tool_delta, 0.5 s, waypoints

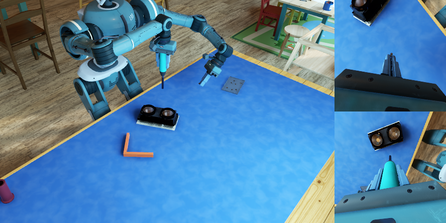R -8 782 1250, 0 100 1, -95 0 31, 34. L 200 962 1357, -53 80 -27, -17 21 96, 2. Base. Camera 1056, 1 65 76, 100 -2 0

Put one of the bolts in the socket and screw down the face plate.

R500501498500500433466 L578469556510533481501 B500500500
